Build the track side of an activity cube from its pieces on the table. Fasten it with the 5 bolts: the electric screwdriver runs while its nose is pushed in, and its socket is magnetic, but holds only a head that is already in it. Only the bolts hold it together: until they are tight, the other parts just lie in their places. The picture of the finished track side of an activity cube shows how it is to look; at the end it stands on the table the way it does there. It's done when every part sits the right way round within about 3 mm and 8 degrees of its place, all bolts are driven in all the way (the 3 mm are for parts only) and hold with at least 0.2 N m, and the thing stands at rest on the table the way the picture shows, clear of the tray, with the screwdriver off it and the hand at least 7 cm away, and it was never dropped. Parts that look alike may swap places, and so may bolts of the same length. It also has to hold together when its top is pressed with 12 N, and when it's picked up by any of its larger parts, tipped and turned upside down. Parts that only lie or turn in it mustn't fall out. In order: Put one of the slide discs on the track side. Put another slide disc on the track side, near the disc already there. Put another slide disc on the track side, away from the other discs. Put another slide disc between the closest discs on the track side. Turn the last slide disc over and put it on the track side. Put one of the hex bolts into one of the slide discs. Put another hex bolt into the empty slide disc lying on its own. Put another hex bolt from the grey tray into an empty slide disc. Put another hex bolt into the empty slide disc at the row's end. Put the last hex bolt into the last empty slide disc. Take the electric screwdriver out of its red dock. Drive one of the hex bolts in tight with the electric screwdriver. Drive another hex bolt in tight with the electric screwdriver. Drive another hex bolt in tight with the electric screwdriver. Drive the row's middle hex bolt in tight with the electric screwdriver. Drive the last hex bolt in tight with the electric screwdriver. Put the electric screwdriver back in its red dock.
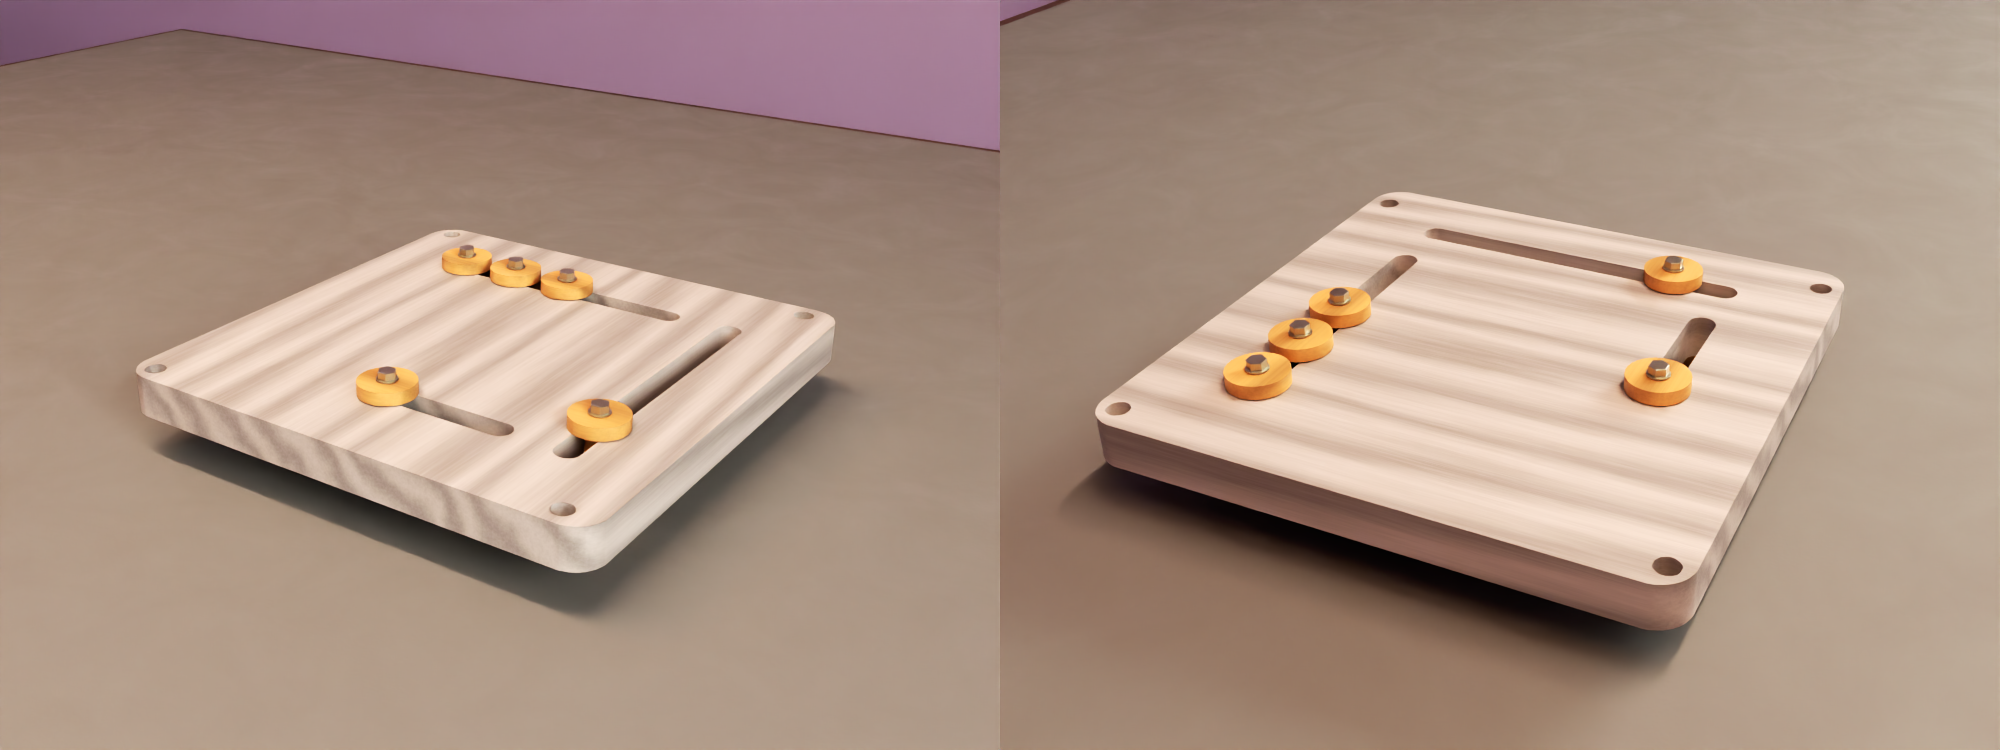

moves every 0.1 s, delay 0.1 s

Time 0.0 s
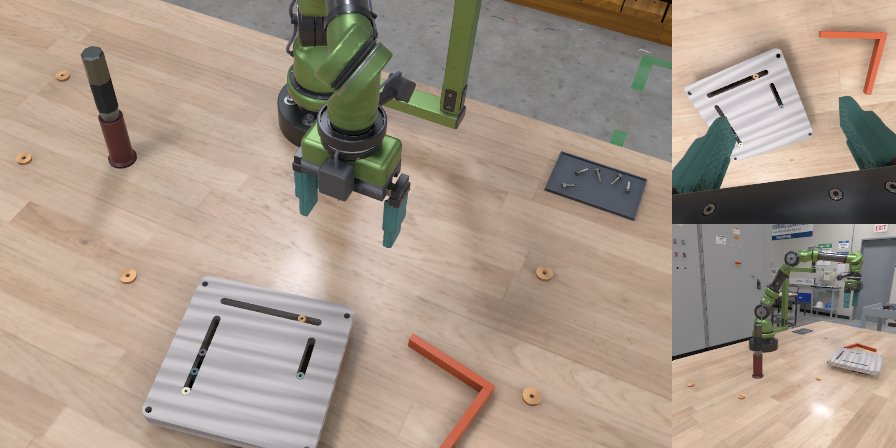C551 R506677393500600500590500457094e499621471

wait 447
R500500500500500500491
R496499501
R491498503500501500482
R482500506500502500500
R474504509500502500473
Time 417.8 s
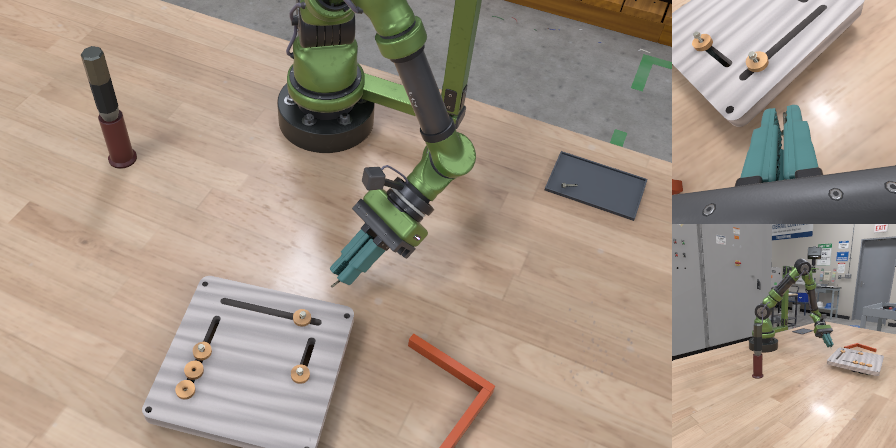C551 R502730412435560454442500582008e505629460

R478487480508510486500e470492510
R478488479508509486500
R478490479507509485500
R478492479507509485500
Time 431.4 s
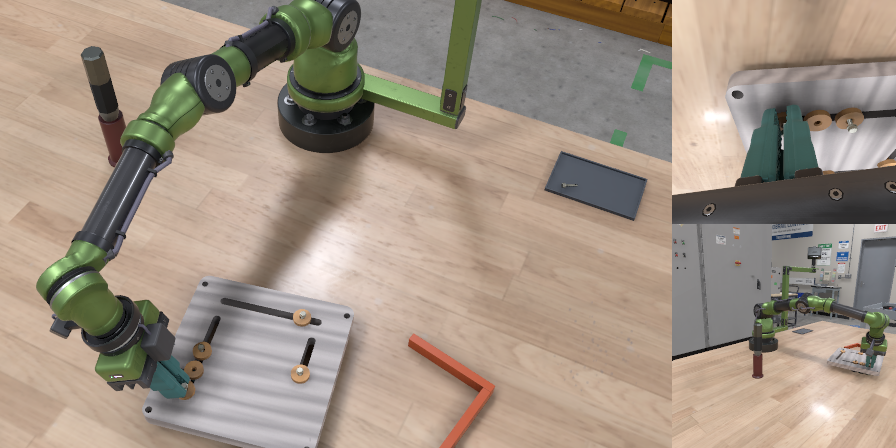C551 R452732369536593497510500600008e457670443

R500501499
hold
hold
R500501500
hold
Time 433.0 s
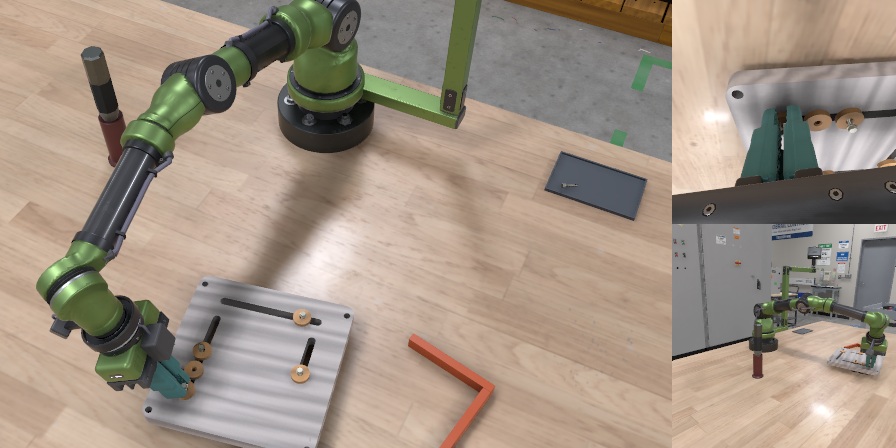C551 R452732369536593497510500599008e457670443

hold
hold
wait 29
R500500500500500501514
R500500500500500501510
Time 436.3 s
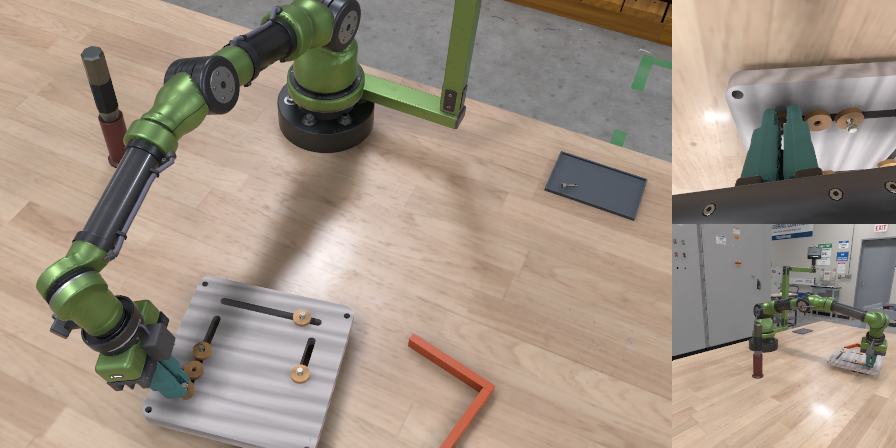C551 R452732369536593497510500599008e459669443

R500500500500500500500
hold
hold
hold
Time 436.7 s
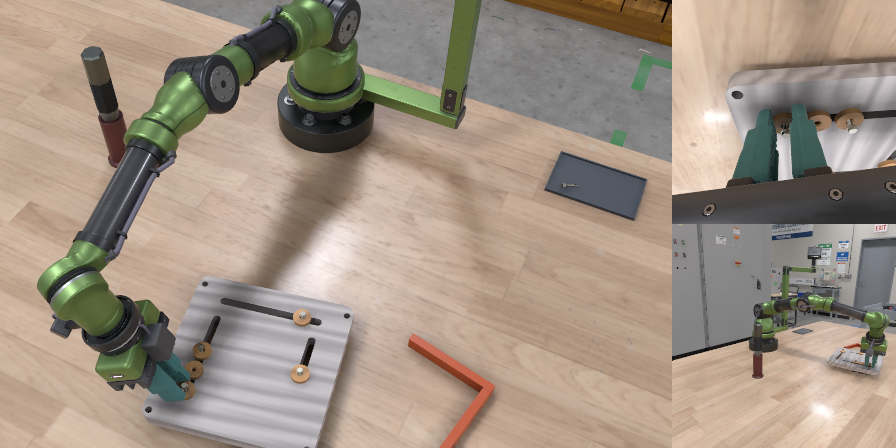C551 R452732369536593497510500599018e459669443

hold
hold
hold
hold
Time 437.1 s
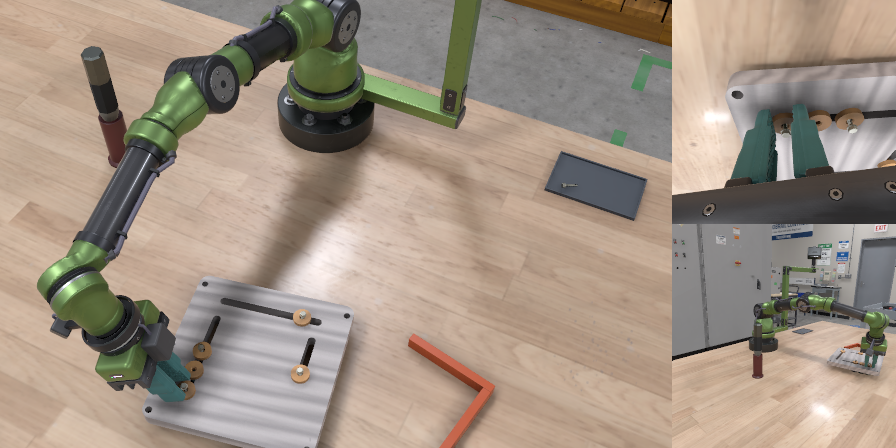C551 R452732369536593497510500600018e459669443

hold
hold
hold
hold
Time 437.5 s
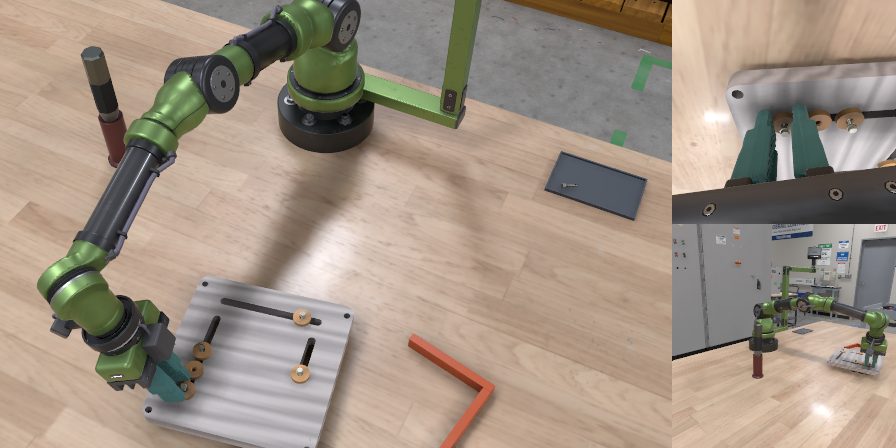C551 R452732369536593497510500600018e459669443

hold
hold
hold
hold
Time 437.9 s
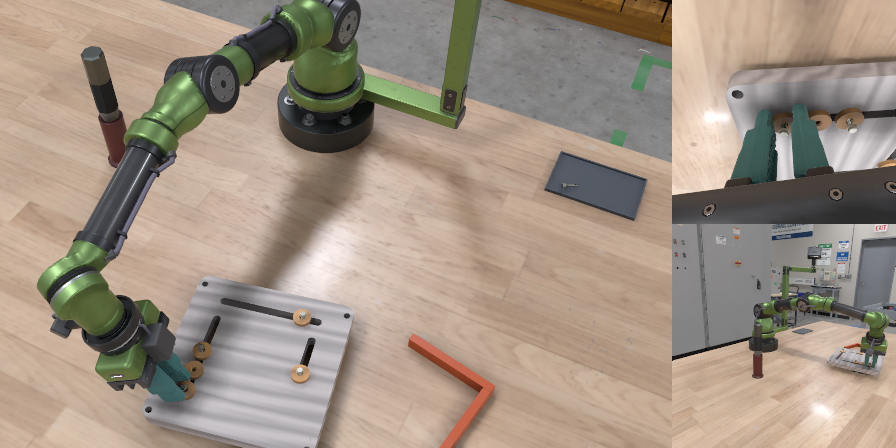C551 R452732369536593497510500600018e459669443

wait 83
R500497500
R500493501500501501500
R504489504500503502500
R508486509501506503500
R515485513501510504500
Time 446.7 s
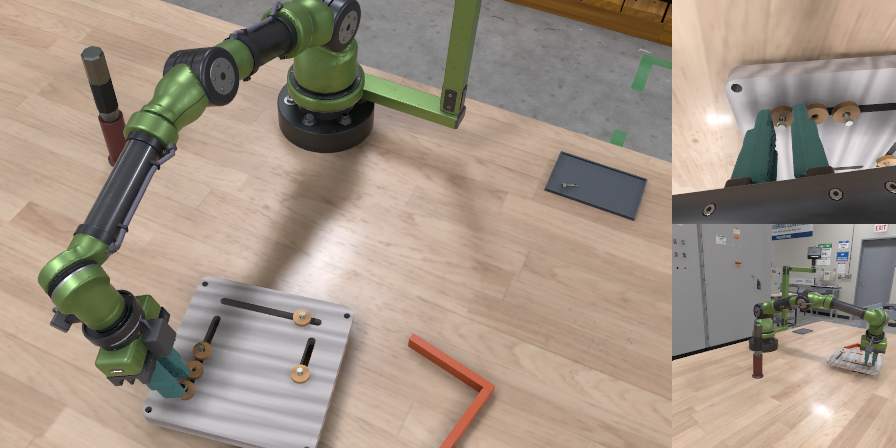C551 R452729369535594496512500599018e459665444

R520485517502513505500
R525488519502515507500
R527492520503516507504
R528495522503517507500
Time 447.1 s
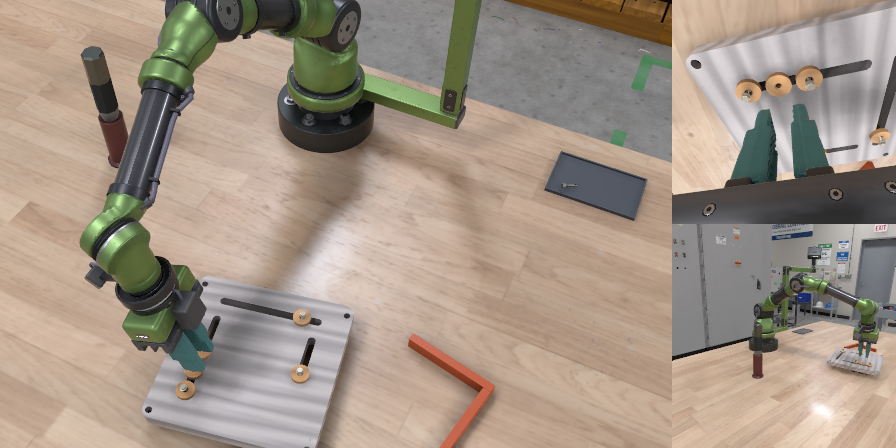C551 R460723376526596492530500595018e462646453

R528496522504517507500
R529496522505517507500
R530497521505517506500
R530498520505517506500
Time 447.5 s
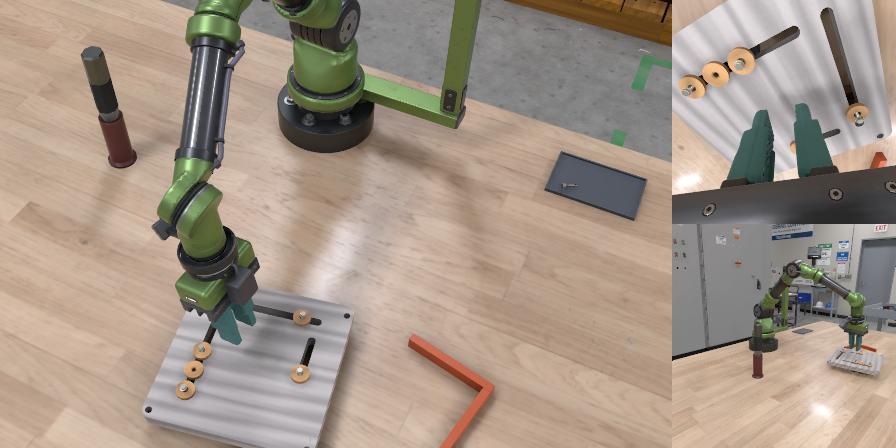C551 R472721385513599492553499585022e473632460

R530498520505517506500
R530498520506517506500
R530498520507517505500
R531499521507517505503
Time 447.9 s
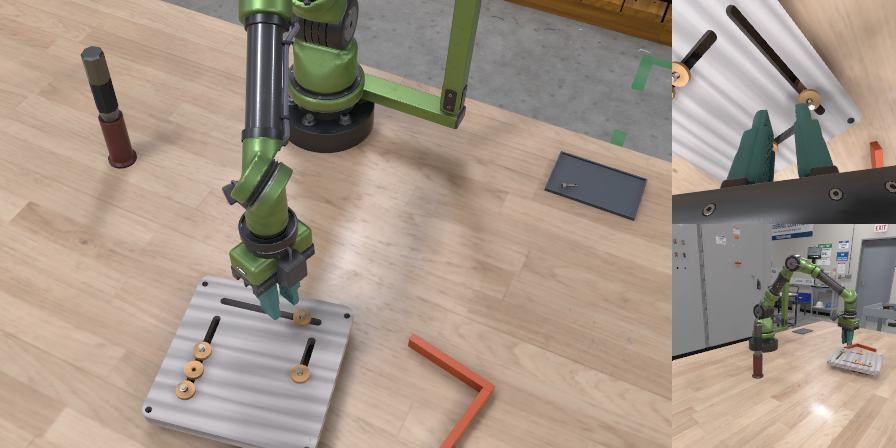C551 R485720394503600497572500569022e484626464

R531500521507517505500
R531500520507517504500
R530500520507517503496
R530500521507517503500
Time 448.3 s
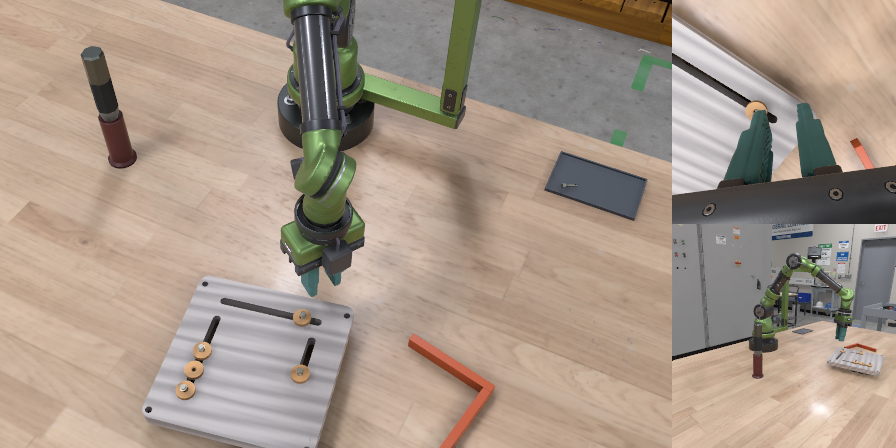C551 R498720403496600507588500548025e492624466

R530500521508517503500
R531500521508517502505
R531500521508517501514
R530499521508517501500
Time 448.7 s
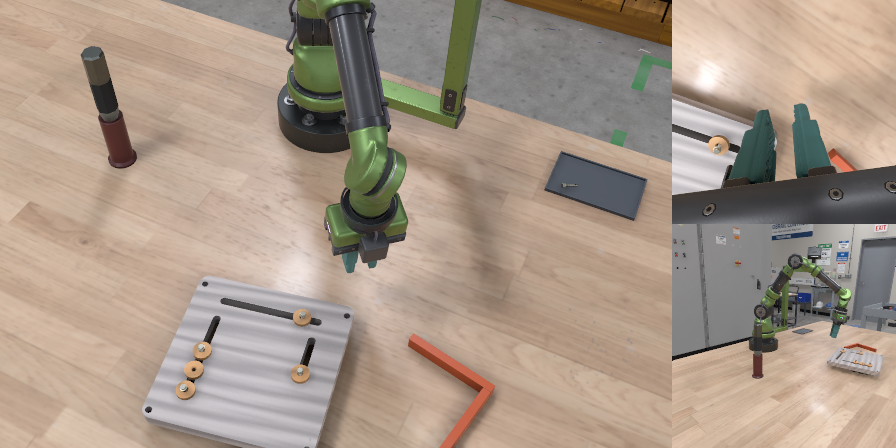C551 R511720413495598519597500525020e498624466

R529499520508517500500
R530500519508517500500
R531501518508516500486
R531502519508516499500
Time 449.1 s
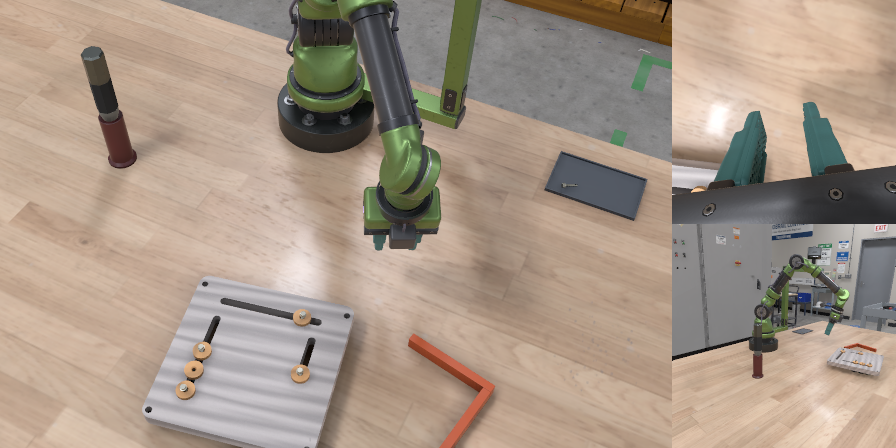C551 R524720422501595531600499499035e502624466

R531502520508517498500
R530502520508517498500
R530503519508517498500
R530503519507517497500
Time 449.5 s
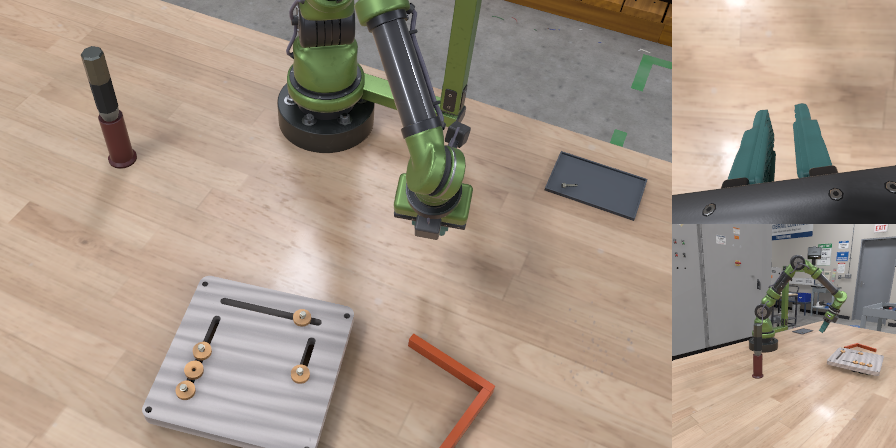C551 R537721430511591541597500474021e505625465

R530502519507517496500
R530501518507517496500
R529501517507517496500
R528502519506517495500
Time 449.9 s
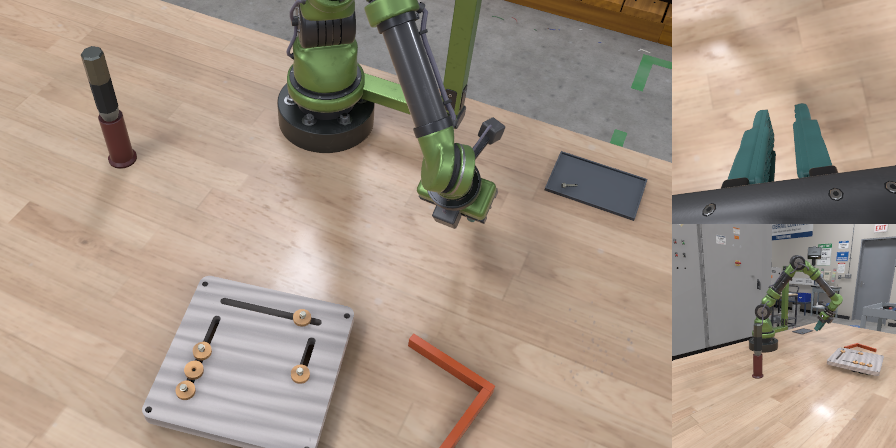C551 R550722438526585546587500451021e506625465

R529504521506517495500
R530504520506517495500
R530503518506517494500
R530503517505517493500
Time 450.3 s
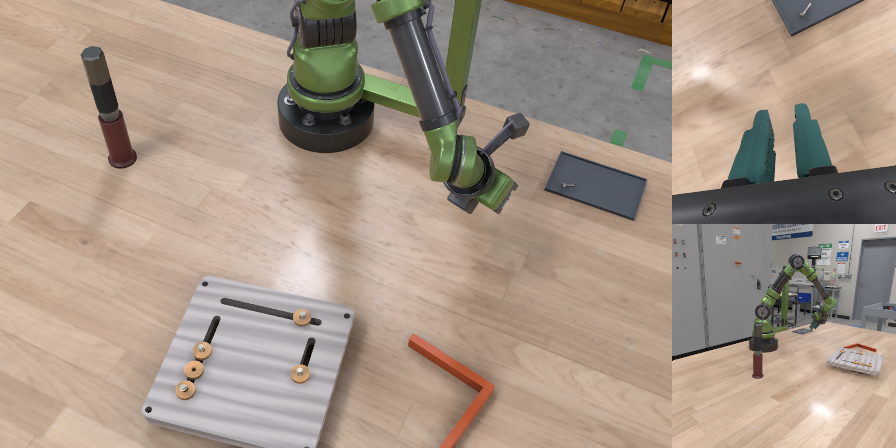C551 R563723447543578545572500430021e508624467

R531504517504517493500
R531504518504516493500
R530504518504517493500
R529505518504517493500
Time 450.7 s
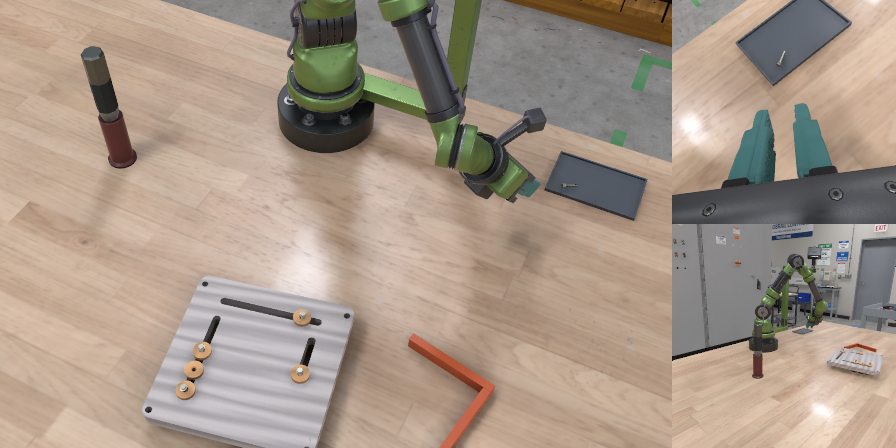C551 R576725455561570537552500415021e509623468

R529506518503517492500
R529508518502516492500
R526510518502516493500e516508493
R522512515502514494500
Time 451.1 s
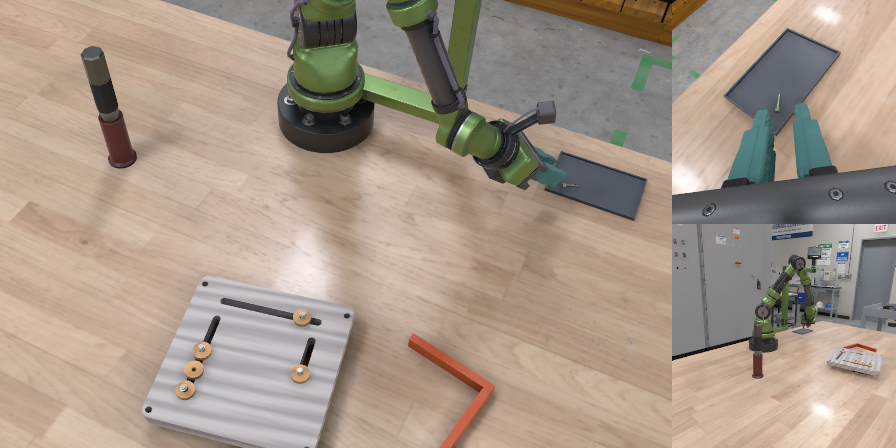C551 R589728463576561523530500405021e510625466

R518513511501511495500
R512511507500507497500
R506508504500505498500
R503504502
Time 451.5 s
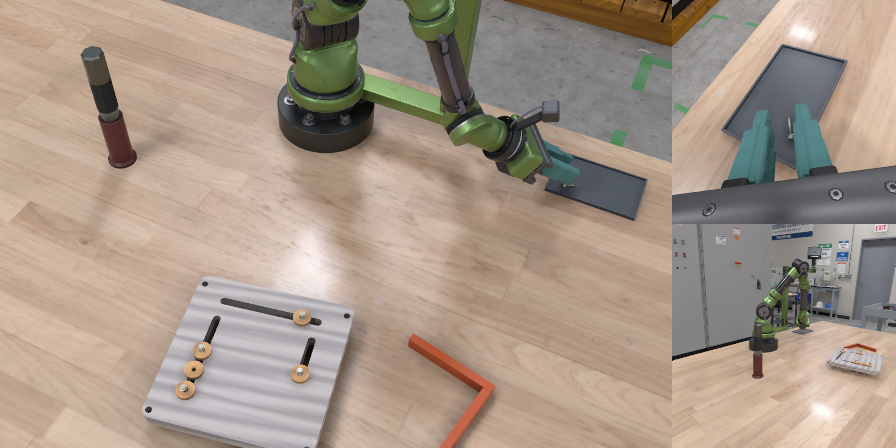C551 R596733468582555512514500401021e519629463

hold
R500500500
hold
hold
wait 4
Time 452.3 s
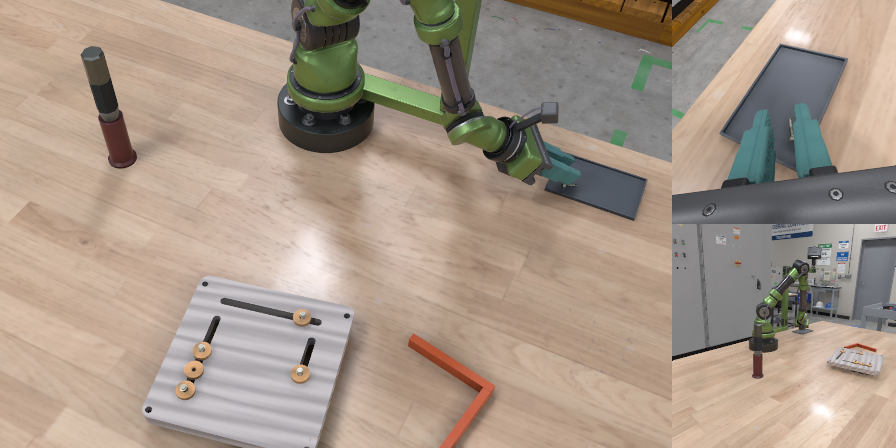C551 R597734469583554510512500401021e521630463

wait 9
R500500500500500500494
R500501500
R501504500
R501507499500500500504
R501508499
R501509500
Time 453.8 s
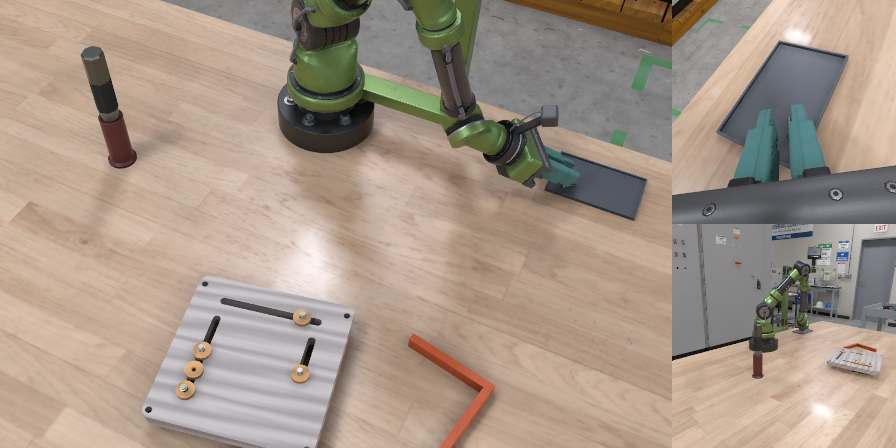C551 R597736469583555510512500401015e522632462

R501508500500499500500
R500506500
R500504499
R500502500
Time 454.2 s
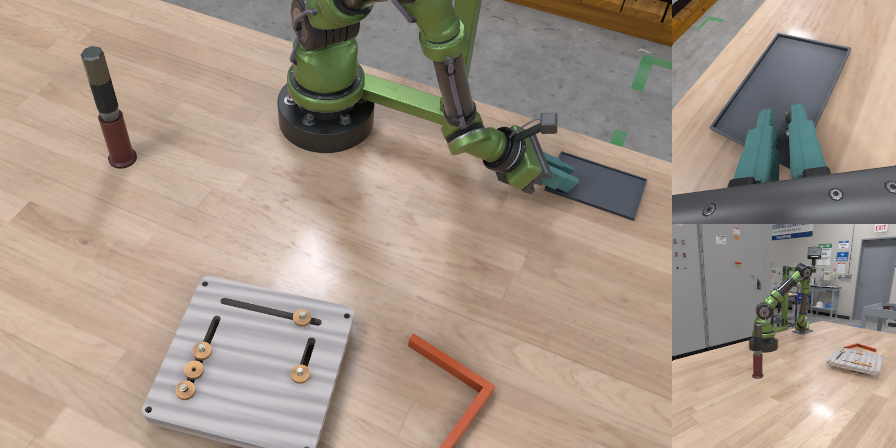C551 R597739469583554511513500401015e523634459

hold
hold
R500500500500500500485
hold
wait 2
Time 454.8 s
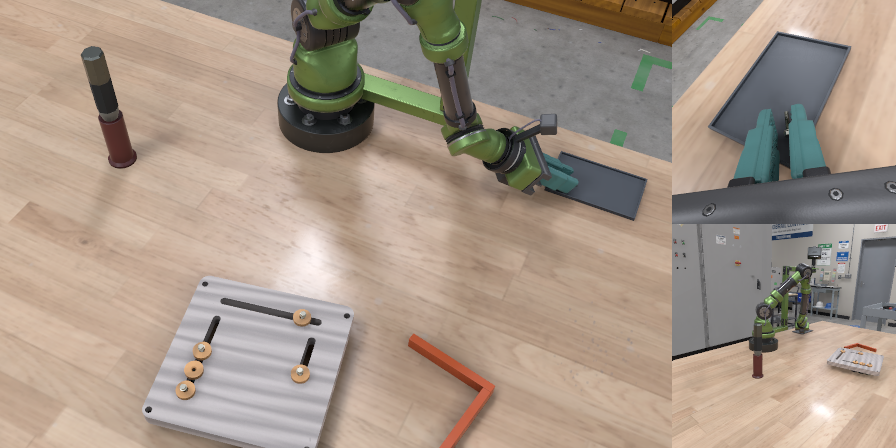C551 R597739469583554511513500401010e524635459

hold
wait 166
R500498500
R499495499
R495491497500501502500
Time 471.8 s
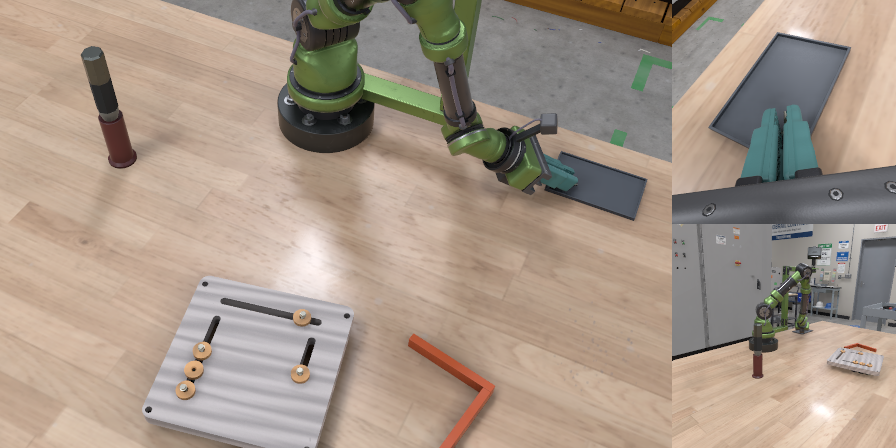C551 R597739468583554511513500401008e524635459

R489485493500501503500
R481482488499502506500
R472481482499502508500
R465481478499503510500
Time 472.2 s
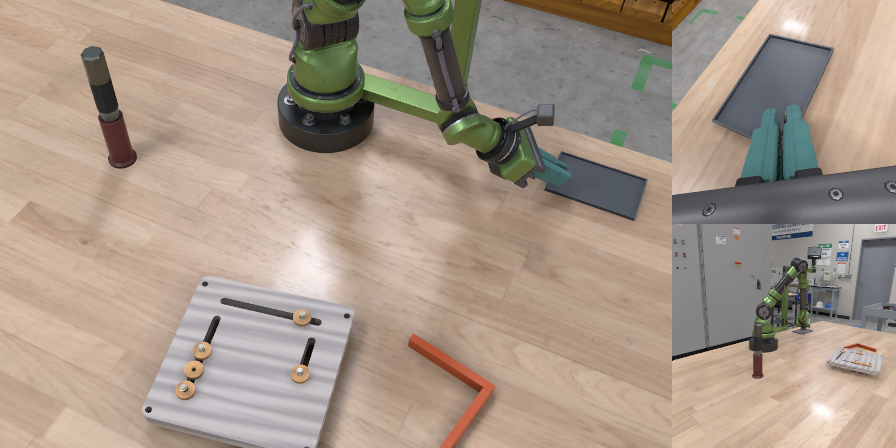C551 R591732465580560509511500401008e517628465

R459484475499503512500
R456487473499503513500
R454490472500504514500
R454491471500504514500
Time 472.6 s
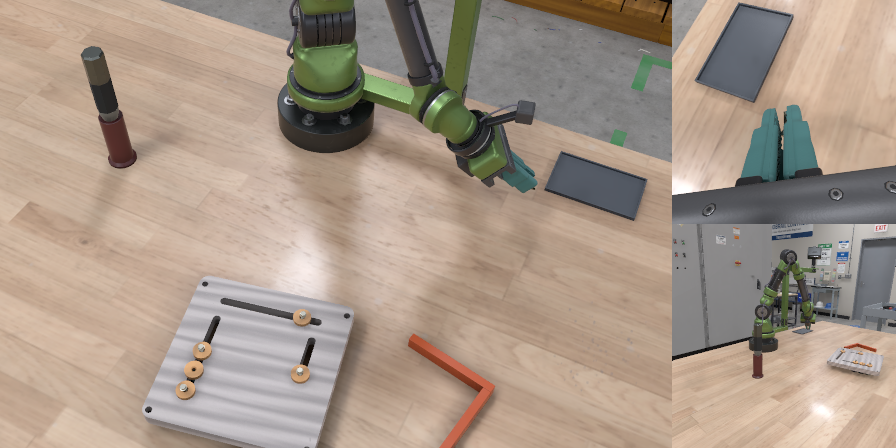C551 R574725453568573504506500400008e505618477

R454492470500504514500
R454493470500504514500
R455493470500504514500
R455493469501503514500
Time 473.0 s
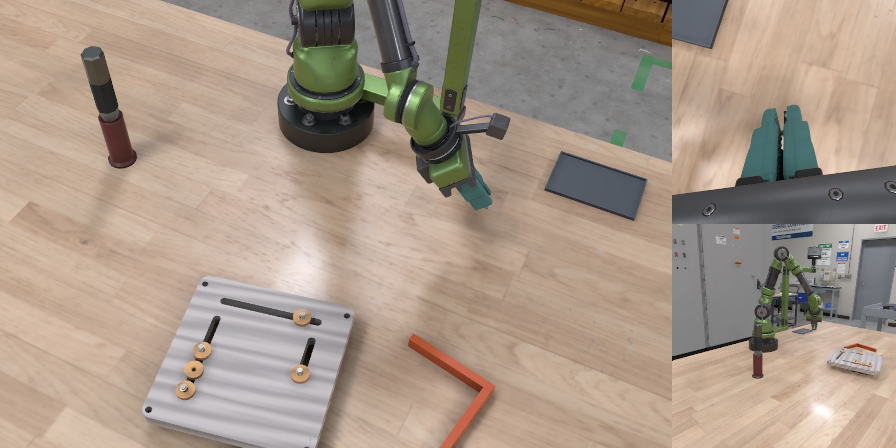C551 R554722441553585500500500400008e501615486

R455493469501503514500
R454493470501504514500
R454494470501504515500
R453495469501504515500
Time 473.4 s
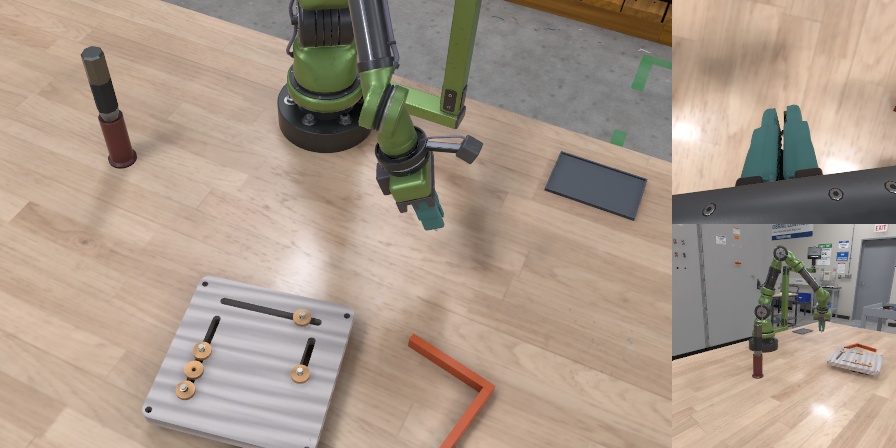C551 R535719427534594498494500400008e500615486

R452496469501504514500
R452496469501504514500
R453497469502504514500
R454498469502503514500
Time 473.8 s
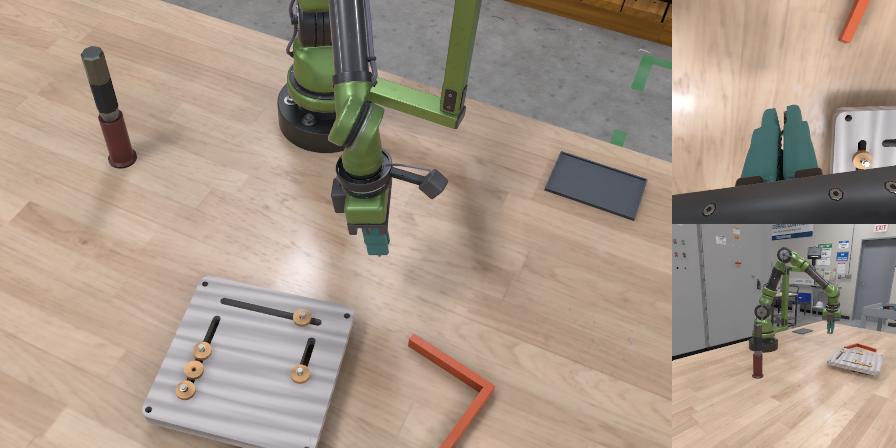C551 R514717414514599498488500401008e500617480

R455499468502503514500
R455500469502504514500
R455501469502504514500
R455502469502503514500
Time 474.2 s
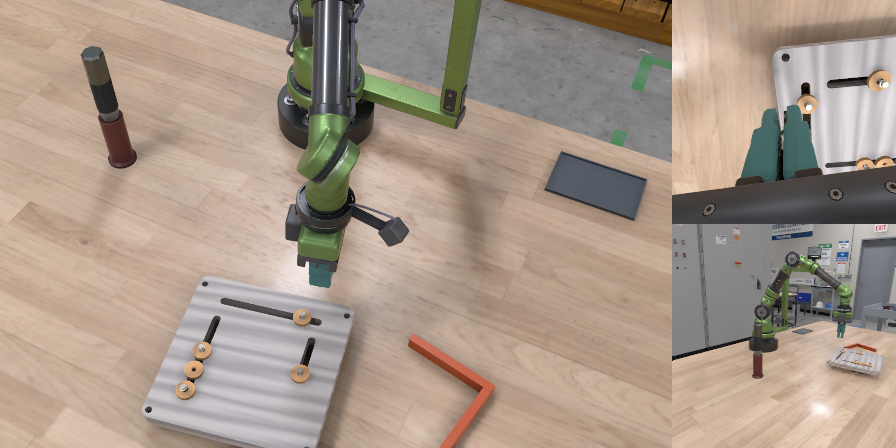C551 R495716400493600502483501401008e500622469

R455503469502503513500
R455504470502504513500
R455506471502504513500
R457509473503503513500
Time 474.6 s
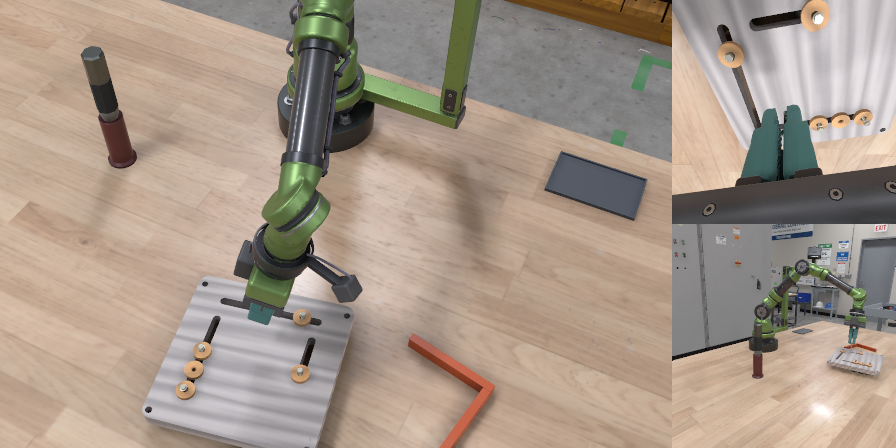C551 R476718387474596506477500403008e500631456

R461512475503503512500
R469514479502502509500
R478514485501501506500
R486512491500501504500
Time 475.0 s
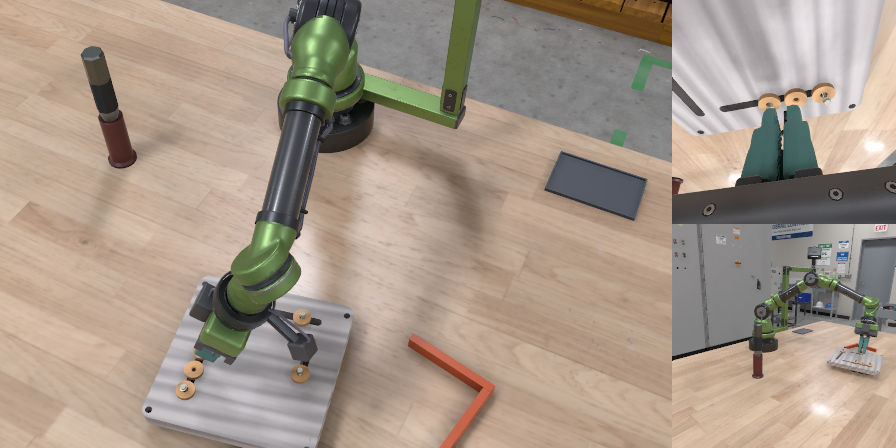C551 R460723377460591511473500404008e499645443

R494508495
R499504498500500501500
hold
hold
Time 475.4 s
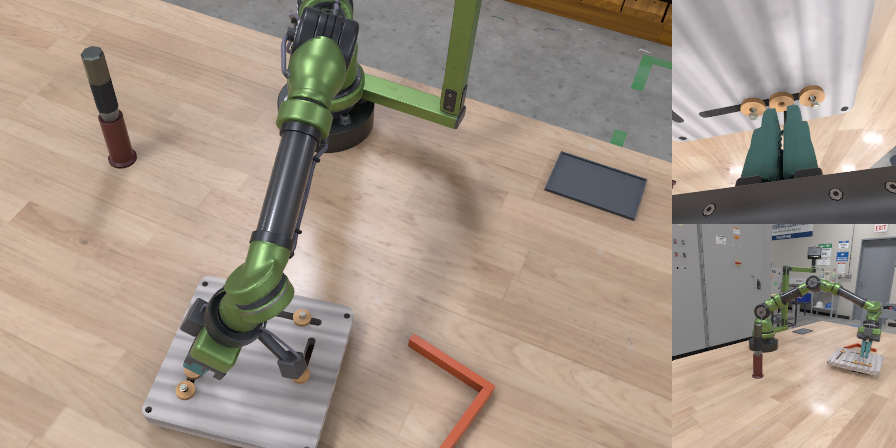C551 R458726375457590512473500404008e498650440

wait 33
R500501500
R500503501503500498500
R501505501504500496500
R500505501503500497500
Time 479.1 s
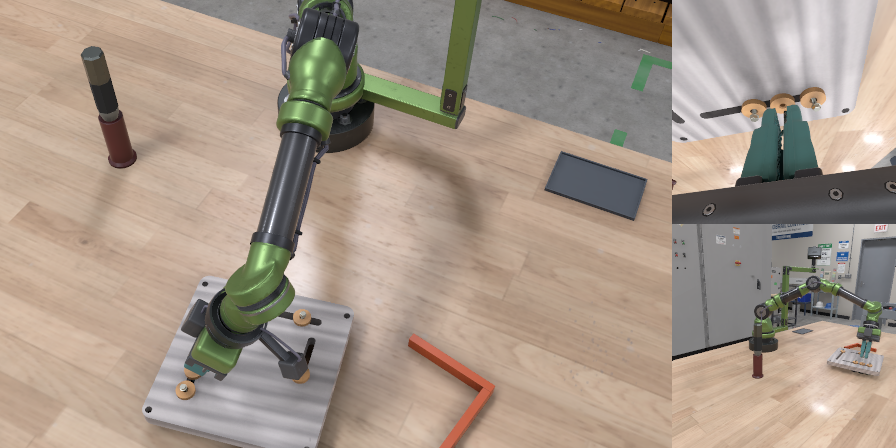C551 R458727375458590513473502404008e497651440

hold
R500502500
R500502500
R500503500
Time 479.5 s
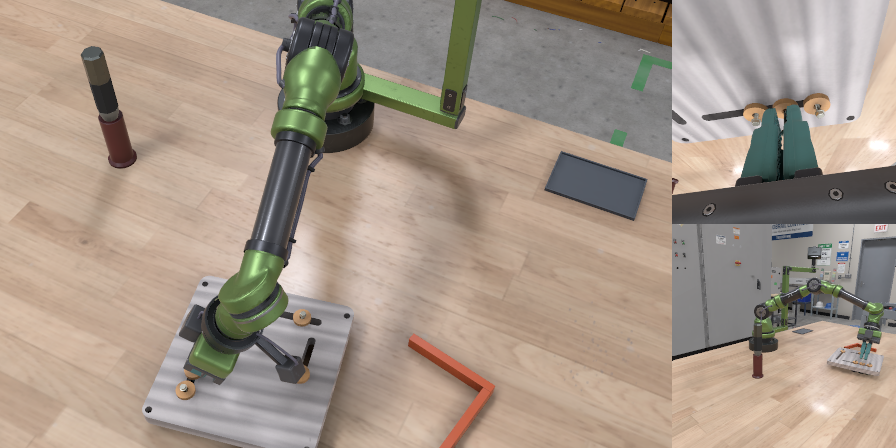C551 R458728375461591516473505404008e496653439

R500502499
R500501499
R500501500
R500502501
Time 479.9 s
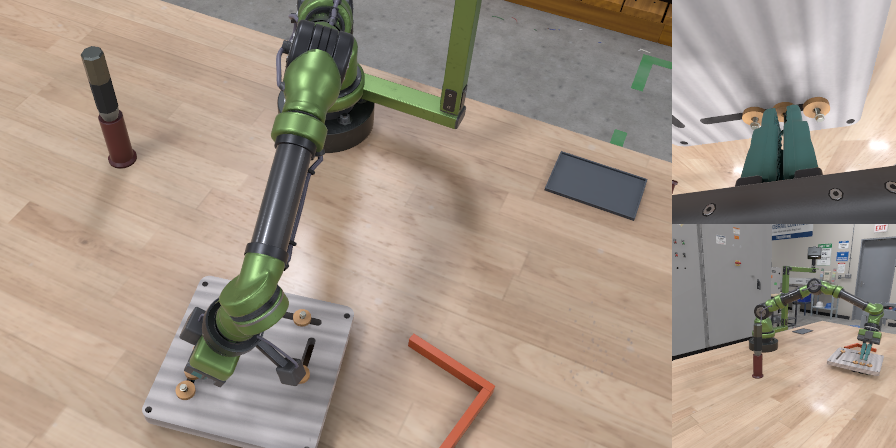C551 R458729375461591516473505404008e496654438

hold
R500501500
R500502500
R500503500
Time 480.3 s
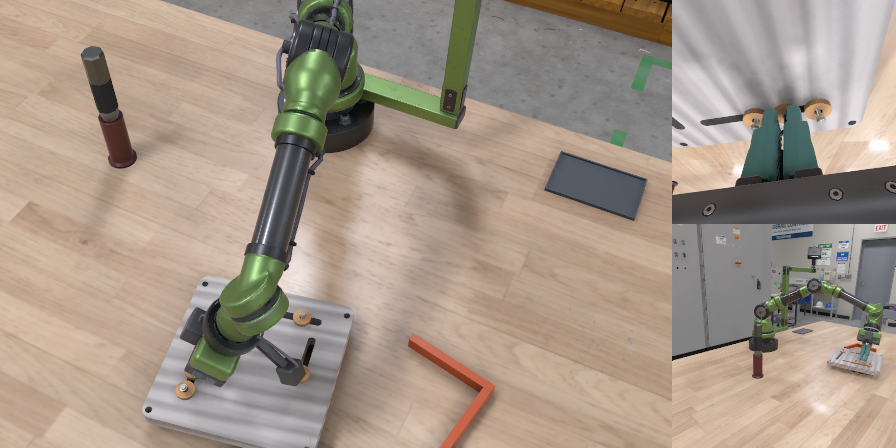C551 R458730375461591516473505404008e496654438

R500503500
R500503500
R500503500
hold
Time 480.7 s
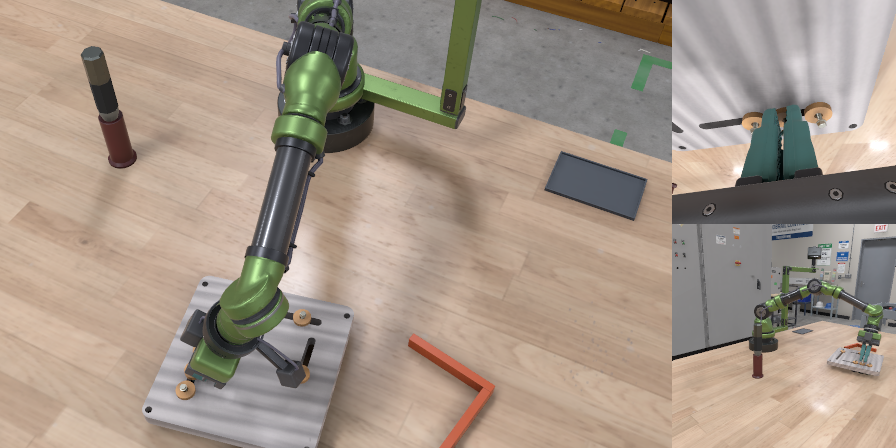C551 R458731375461591516473505404008e496654438

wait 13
R500501500
R500502500
R500502500
R500502500
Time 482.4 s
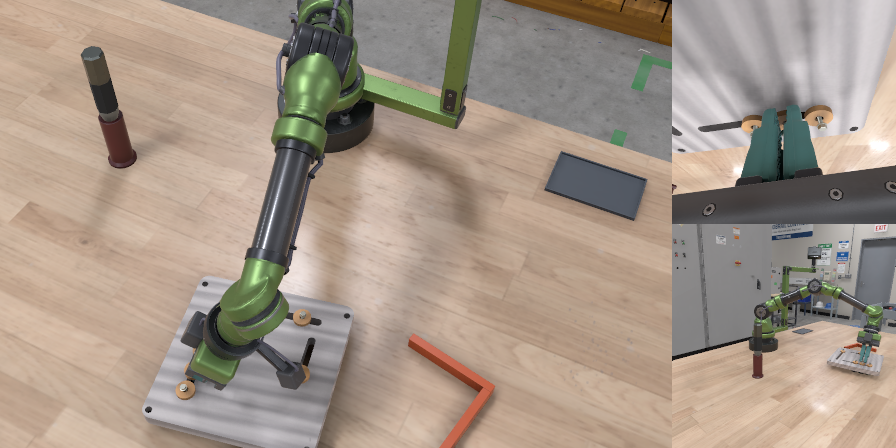C551 R458732375461591516473505404008e496654438

hold
R500502500
hold
R501501500
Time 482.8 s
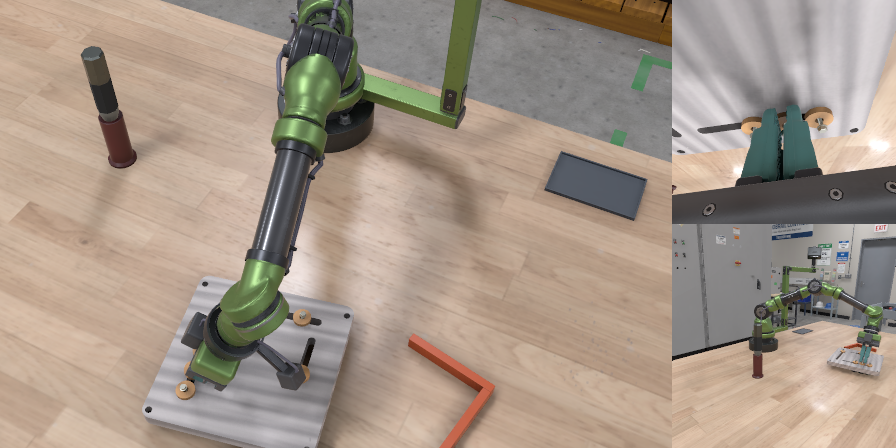C551 R458732375461591516473505404008e496655438

hold
R501501501500500500500
R500501501
hold
R499501500
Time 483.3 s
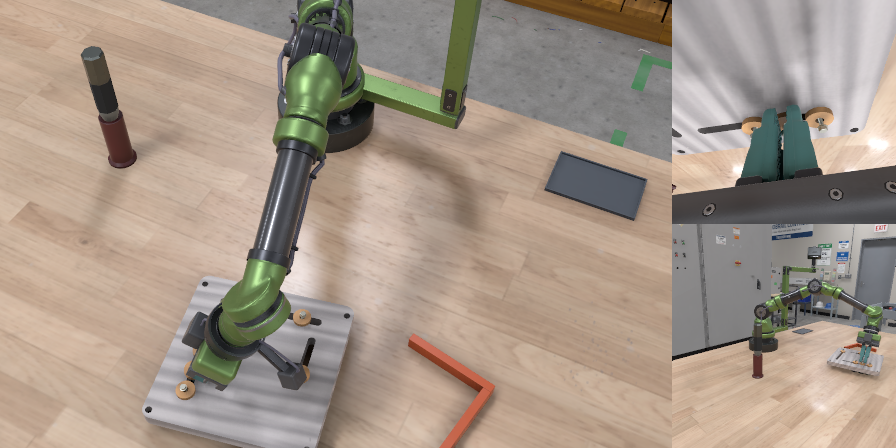C551 R458732375460590515473505404008e497654438

hold
R500501500
hold
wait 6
Re508503499
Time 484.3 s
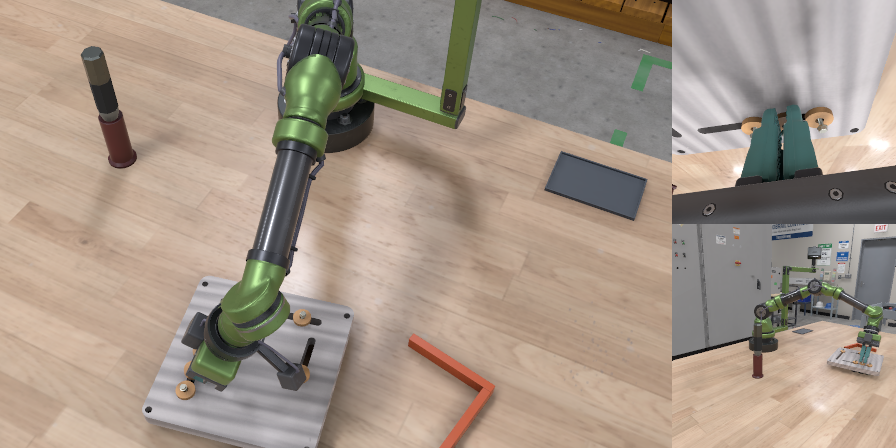C551 R458732375460590516473505404008e496655438

hold
hold
hold
hold
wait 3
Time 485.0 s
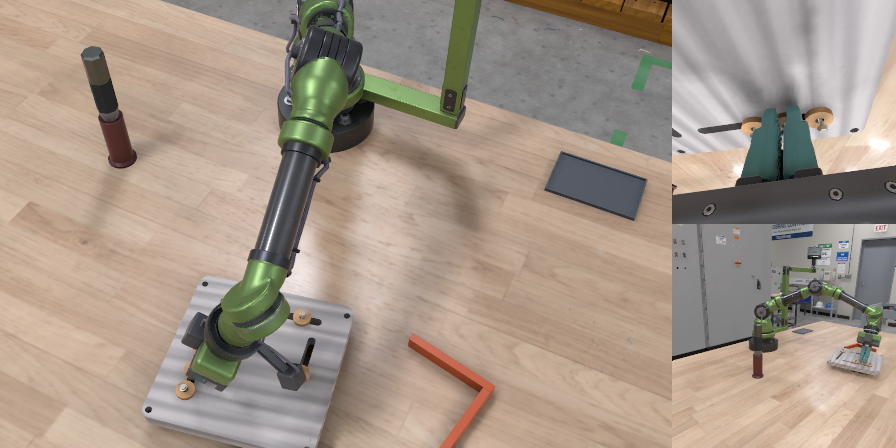C551 R458732375460590516473505404008e499655438

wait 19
R500501500500500500514
R500501500500500500510
hold
hold
R500501500
hold
hold
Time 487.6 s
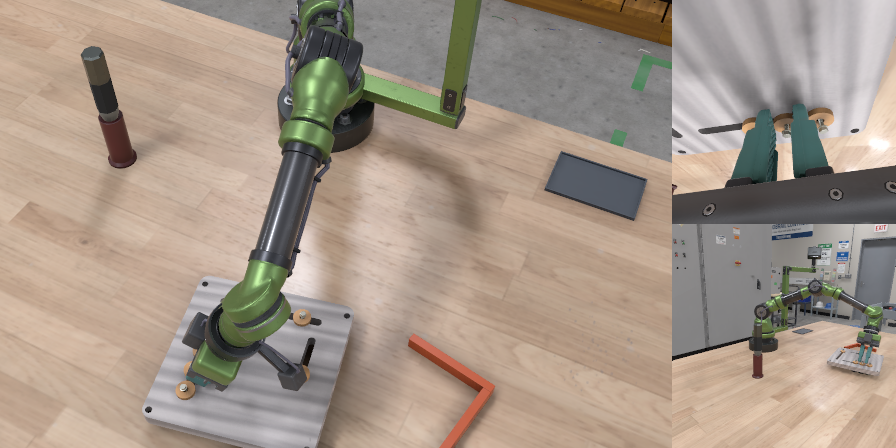C551 R458732375460590516473505404018e499655438

hold
hold
hold
hold
